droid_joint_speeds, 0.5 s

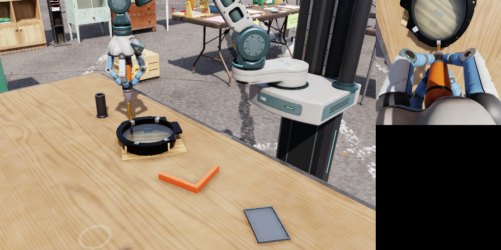R joints 23 15 26 90 0 65 5, 546 -320 963, 0 0 -100, 74 -68 -1, 27, tips 0 -23 156, 25 0 156, 0 23 157, -22 0 157. Torso joints 582. Base. Camera 1129 654 1354, -59 -67 -45, -75 66 0

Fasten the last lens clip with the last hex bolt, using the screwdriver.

[0.00, 0.00, 0.02, 0.01, 0.00, -0.03, 0.00, 0.92, 0.000, -0.002, 0.002, 0.000, 0.000, 0.000, 0.000, 0.000, 0.000, 0.000, 0.000, 0.002, 0.000, 0.000, 0.000, 0.000]
